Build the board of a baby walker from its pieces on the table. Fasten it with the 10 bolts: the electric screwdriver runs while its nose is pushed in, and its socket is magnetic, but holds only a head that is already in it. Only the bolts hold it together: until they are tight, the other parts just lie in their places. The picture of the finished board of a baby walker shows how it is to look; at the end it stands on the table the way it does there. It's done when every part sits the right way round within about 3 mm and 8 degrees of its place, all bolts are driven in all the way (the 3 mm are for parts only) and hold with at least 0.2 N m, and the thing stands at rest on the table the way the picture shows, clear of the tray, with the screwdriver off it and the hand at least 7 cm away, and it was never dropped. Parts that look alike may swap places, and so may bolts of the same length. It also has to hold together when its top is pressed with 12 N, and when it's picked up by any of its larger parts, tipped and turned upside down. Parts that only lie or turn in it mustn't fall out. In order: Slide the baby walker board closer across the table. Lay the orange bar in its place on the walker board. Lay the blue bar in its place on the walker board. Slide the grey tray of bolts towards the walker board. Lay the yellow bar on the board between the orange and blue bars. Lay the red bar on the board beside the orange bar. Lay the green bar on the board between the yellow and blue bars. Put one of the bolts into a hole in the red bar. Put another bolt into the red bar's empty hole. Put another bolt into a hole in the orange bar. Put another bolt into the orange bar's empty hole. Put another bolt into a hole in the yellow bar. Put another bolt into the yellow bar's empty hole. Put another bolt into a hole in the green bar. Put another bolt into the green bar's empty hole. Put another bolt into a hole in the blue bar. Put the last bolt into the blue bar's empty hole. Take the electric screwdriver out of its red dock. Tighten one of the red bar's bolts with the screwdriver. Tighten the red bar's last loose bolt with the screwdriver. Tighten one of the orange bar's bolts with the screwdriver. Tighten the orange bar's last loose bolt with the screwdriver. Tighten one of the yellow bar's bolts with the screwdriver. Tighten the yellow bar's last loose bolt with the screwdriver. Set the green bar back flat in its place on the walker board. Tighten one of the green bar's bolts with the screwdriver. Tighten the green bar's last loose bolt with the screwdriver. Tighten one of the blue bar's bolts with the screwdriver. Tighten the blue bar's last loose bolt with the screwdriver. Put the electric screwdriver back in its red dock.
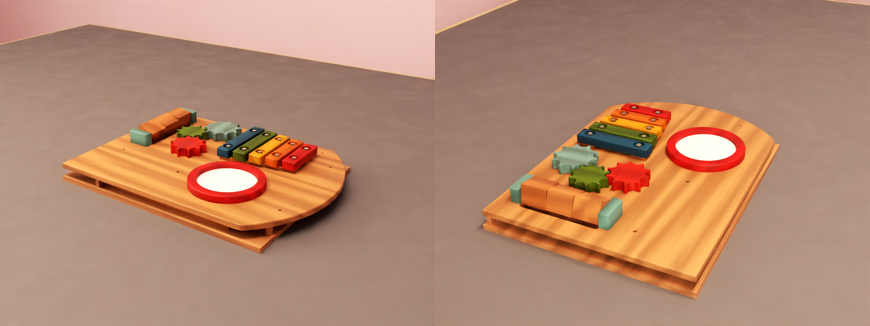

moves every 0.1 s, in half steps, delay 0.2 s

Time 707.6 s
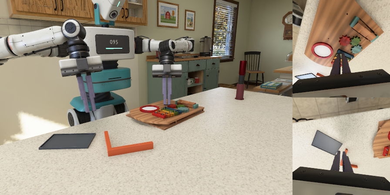C514 R452547397518596480591492541010e367499411 L520557443497590457600499491006e560493537

L499502502
L499504502
hold
hold
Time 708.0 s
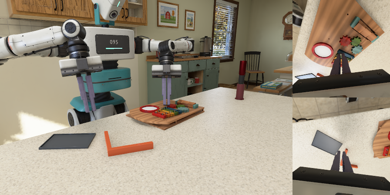C514 R452547397518596480591492541010e367499411 L520558443497590457600499491006e560494537

hold
hold
hold
hold
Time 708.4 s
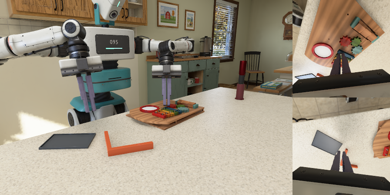C514 R452547397518596480591492541010e367499411 L520558443497590457600499491006e560494537

hold
hold
hold
hold
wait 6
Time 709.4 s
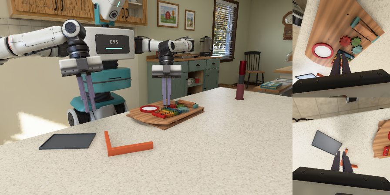C514 R452547397518596480591492541010e367499411 L520558443497590457600499491006e560494537

hold
hold
hold
hold
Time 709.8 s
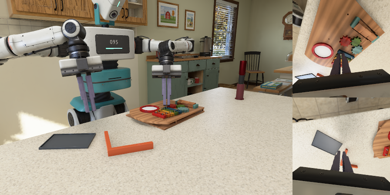C514 R452547397518596480591492541010e367499411 L520558443497590457600499491006e560494537

hold
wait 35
R502500501501500498500
R509502505505506497500 L500504500
R521502510512514492500 L500506500500500500504
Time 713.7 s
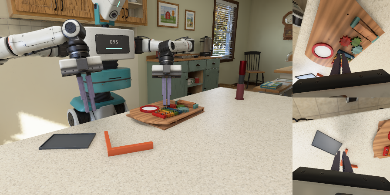C514 R453547398519596481591491540010e367499411 L520558443497590457600499491006e560494537

R544502517523524486500
R561500524533534481503e526506491 L502498501
R574502530541544477503 L503486503
R579502534547548477503 L508472507500496500504
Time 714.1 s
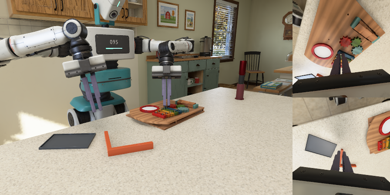C514 R461548401525596492595477522010e371500410 L520558443497590457600499491010e560494537

R578502536551548481503 L528462522501488498500
R578502536554546484497 L552460540501478496507
R579502537554544486496 L575468555501470493500
R582500534556544491500 L586482562502466491507
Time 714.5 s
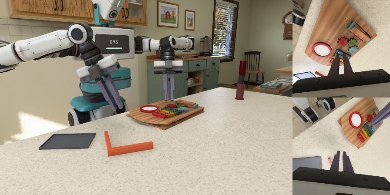C514 R480548409542589520588465469013e379505409 L528550450505590457600496503021e561490543

R579500532559542493497 L588486566501462490500
R576502532559540496497 L587486568499462492507
R570508532555536498497 L588486569498462490500
R562518530548528500500e532530506 L591488569496462489506
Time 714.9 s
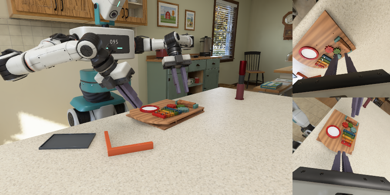C514 R495549415553575539574481435007e388512409 L545547463520589460596491528035e564488558

R538534517531516501500 L590484568494464489500
R516542506513506501500 L588480566491464489507
R503534503 L588480572491464489500
R502522501498502499500 L589484578489464488507
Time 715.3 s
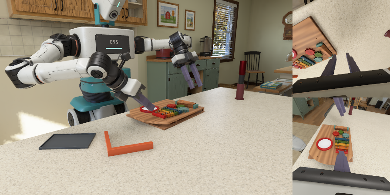C514 R504556420559565549564500423000e394518410 L567543480540584464581486557048e563488574

R500512500 L587484576486466488500
L588484572486466488507
L588482569485468487500
L585480569482468487507
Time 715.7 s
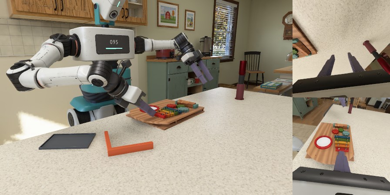C514 R504558420559565548563499423000e393519411 L587539496556577468562486577062e558490591

L583478570481468486500
L585478567481470486505
L589480556481474486500
L588484545484478488500
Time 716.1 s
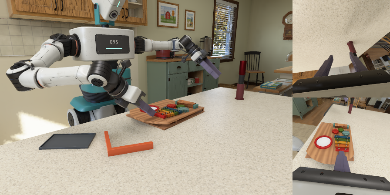C514 R504558420559565548563499423000e393519411 L606534511570566472542494591074e552491604

L577490522488486492500
L561494503493494496500
L539496495
L522498493500498500504
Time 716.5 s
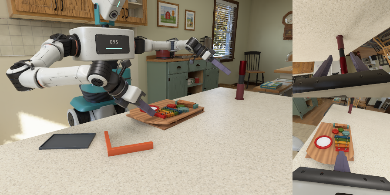C514 R504558420559565548563499423000e393519411 L621532515575560474534499594074e551492606

L508498494
L503498497501500498500
hold
L500500500500500500497
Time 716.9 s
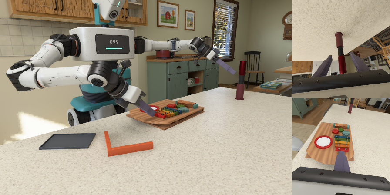C514 R504558420559565548564499423000e393519411 L623532514576560474533499594078e552492604

hold
hold
hold
hold
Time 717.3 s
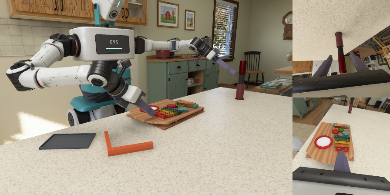C514 R504558420559565548564499423000e393519411 L623532514576560474533499594075e552492604

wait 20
L500502500500500500496
L504508498
L511514496500500500485
L526524491
L540534485500500500477
L543536484
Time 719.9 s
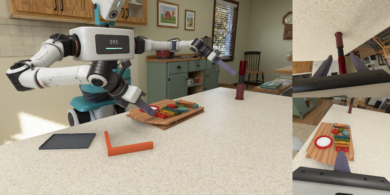C514 R504558420559565548563499423000e393519411 L626535513576560474533499594075e553492602

L539534486500500500483e514500475
L534530485
L532526485
L525522490
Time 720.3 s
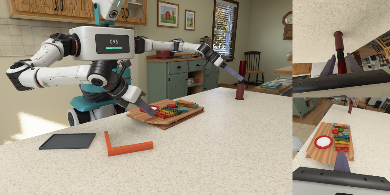C514 R504558420559565548563499423000e393519411 L635542510575560474533499594048e556493596

L517514493
L508506497
L503502500498500499503
hold
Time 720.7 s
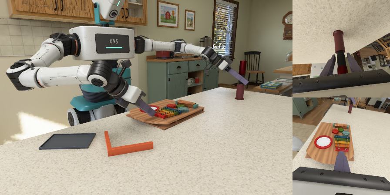C514 R504558420559565548563499423000e393519411 L639546508576560474533499594048e557494593

L500498500500500500460
L500498500500500500460
L500500500500500500460
L500500500500500500460
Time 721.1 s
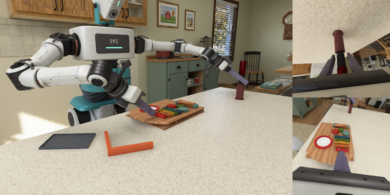C514 R504558420559565548564499423000e393519411 L639546508576560474533499594047e557494593

L500500500500500500464
L500500500
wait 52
R500508500 L500490500
R500516500 L500476500
R500516500 L498452499
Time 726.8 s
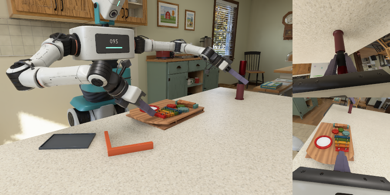C514 R504559420559565548563499423000e393519411 L639546508576560474533499594030e557494593

R499512502 L498436499
R500508500 L500430500
R500508500 L502428501
L500426500
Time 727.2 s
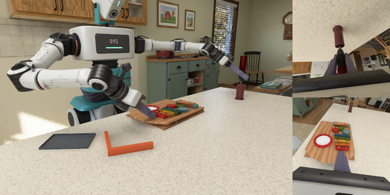C514 R504561420559565548564499423000e393520411 L639536508576560474533499594030e557492594

L493430496500502500500
L469448475503508503500
L443472456506514505500
L424488441506520505500
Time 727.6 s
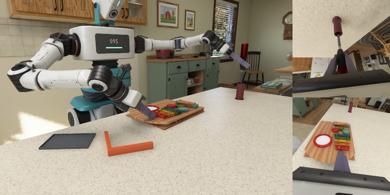C514 R505561420560564548564499423000e393520412 L636520506574561472536499593030e557489593

L413498435505522507500
L411500435505522507500e507490480
L412500434505524507500
L412498436503524508500
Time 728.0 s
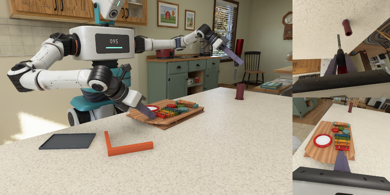C514 R505561420560564548564499423000e393520412 L621519494567565465548497588030e559488589

L409500437502524507500
L406498434502524504500
L406500431502524504500
L409500431502524504500e508490457
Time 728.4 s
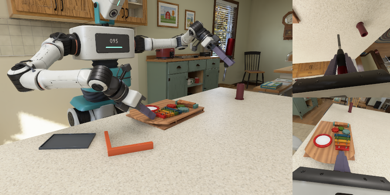C514 R505561420560564548563499423000e393520412 L598519478556569454565498576030e561487583

Re503502500 L412502431500524503500
L415498431499524502500e507494453
Re502496501 L416500432497524503500
L416504432497524503500e505504449
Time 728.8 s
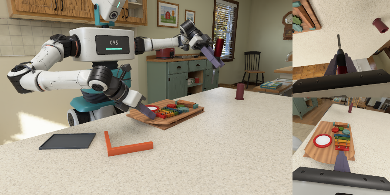C514 R505561420559564548564499423000e393521411 L581518465547570447576499565030e563485572

L415496431497526500500
L413502435497526500500
L412498436494524500500
L411498438493524499500
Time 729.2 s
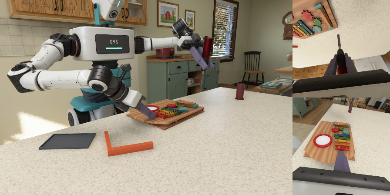C514 R505561420560564548564499423000e393521411 L560519448534570437588500548030e564485560

L412498439494524498500
L412500439494524498500
L412500436491522498500
L411500435491522498500
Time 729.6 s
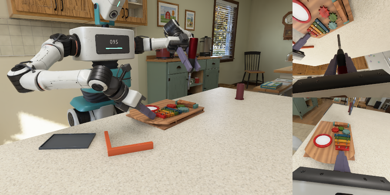C514 R505561420560564548563499423000e393521411 L543519436524567430594501533030e562486547

L411500438490524496500
L418510442490522496500
L429526448493518496500
L452538466494512498500
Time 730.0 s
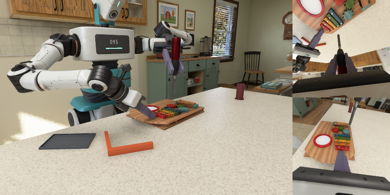C514 R505561420560564548563499423000e393521411 L523520422513561422599500516030e558488533

L478544483
L493538496
L498526499
L500514500
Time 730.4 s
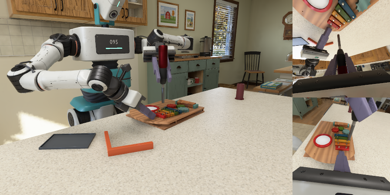C514 R505561420560564548563499423000e393521411 L514529415508559419600499509030e556494528

hold
hold
hold
hold
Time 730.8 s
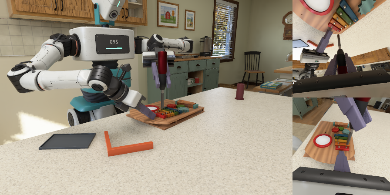C514 R505561420560564548563499423000e393521411 L514531415508559419600499509030e556495528

hold
hold
hold
hold
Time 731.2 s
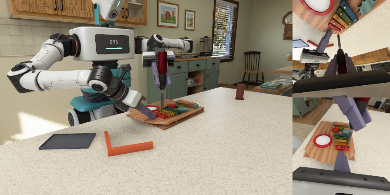C514 R505561420560564548563499423000e393521411 L514531415508559419600499509030e556495528

hold
hold
hold
hold
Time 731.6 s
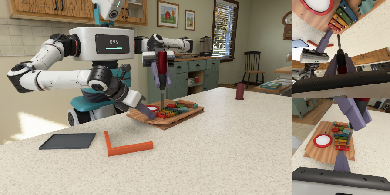C514 R505561420560564548563499423000e393521411 L514531415508559419600499510030e556495528

hold
hold
hold
hold
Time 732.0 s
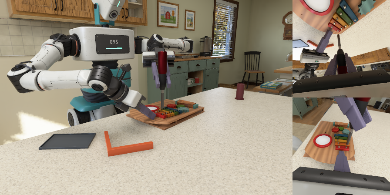C514 R505561420560564548563499423000e393521411 L514531415508559419600499510030e556495528

hold
hold
hold
hold
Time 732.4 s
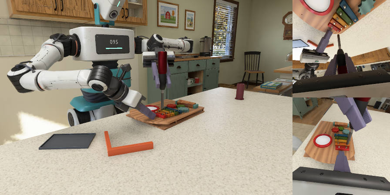C514 R505561420560564548563499423000e393521411 L514531415508559419600499510030e556495528

hold
hold
hold
hold
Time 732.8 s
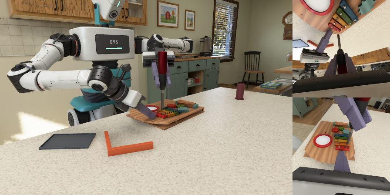C514 R505561420560564548563499423000e393521411 L514531415508559419600499510030e556495528

hold
hold
hold
hold
